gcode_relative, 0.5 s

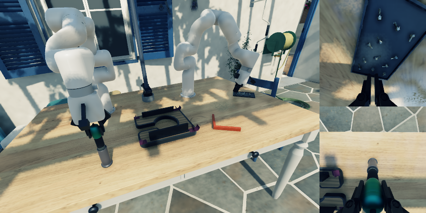R 573 -315 181, 0 0 -100, 0 -100 0, 36. L 218 670 43, -11 -25 -96, 92 -39 0, 7. Camera 1072 -184 487, -86 22 -46, 29 95 -8

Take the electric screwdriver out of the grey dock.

T1 G91 G1 X0.0 Y0.0 Z0.0 A0.0 B0.0 C0.0 S0.0
T2 G91 G1 X-1.0 Y-1.8 Z-8.8 A0.0 B0.0 C0.0 S8.4
